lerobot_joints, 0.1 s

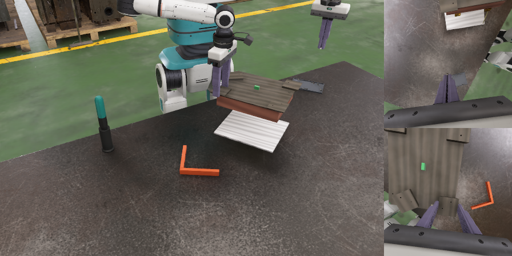R joints 95 24 -100 92 -85 82 27, 476 -87 197, 0 0 -100, 64 -77 0, 58. L joints 66 73 -53 110 -92 106 -15, 399 390 263, 0 1 -100, -76 -65 -1, 2. Torso joints 409. Base. Camera 1434 -547 802, -76 28 -59, 34 94 0
{"right_j1.pos": 95.4, "right_j2.pos": 24.4, "right_j3.pos": -100.4, "right_j4.pos": 91.8, "right_j5.pos": -85.3, "right_j6.pos": 81.8, "right_j7.pos": 26.9, "right_grip.pos": 46, "left_j1.pos": 66.2, "left_j2.pos": 73.2, "left_j3.pos": -52.9, "left_j4.pos": 110.1, "left_j5.pos": -92.1, "left_j6.pos": 105.9, "left_j7.pos": -15.4, "left_grip.pos": 1, "t1.pos": 408.6, "forward.pos": 0.0, "left.pos": 0.0, "turn_left.pos": 0.0}

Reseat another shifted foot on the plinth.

{"right_j1.pos": 95.5, "right_j2.pos": 24.3, "right_j3.pos": -100.3, "right_j4.pos": 91.7, "right_j5.pos": -85.2, "right_j6.pos": 81.9, "right_j7.pos": 27.0, "right_grip.pos": 55, "left_j1.pos": 66.1, "left_j2.pos": 73.3, "left_j3.pos": -52.9, "left_j4.pos": 110.1, "left_j5.pos": -92.0, "left_j6.pos": 105.9, "left_j7.pos": -15.5, "left_grip.pos": 0, "t1.pos": 408.5, "forward.pos": -0.1, "left.pos": 0.1, "turn_left.pos": 0.0}
